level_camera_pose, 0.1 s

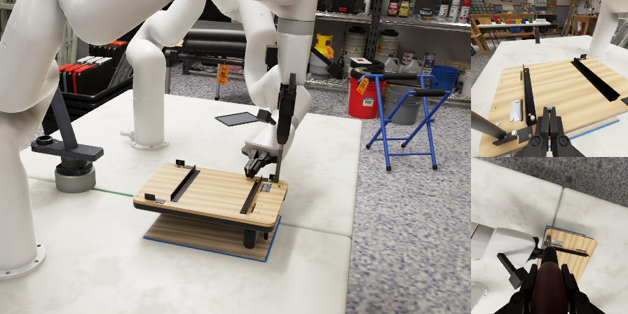R 128 320 1032, -3 100 -3, 0 -3 -100, 34. L 68 491 1057, -46 40 -79, -86 0 51, 2. Camera 610, 2 40 91, 100 -5 0
R532580508497600497500497400034 L517623514454540421414500551002

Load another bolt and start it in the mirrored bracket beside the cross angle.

R532578508498600498500498400000 L517623514454541421414500551000
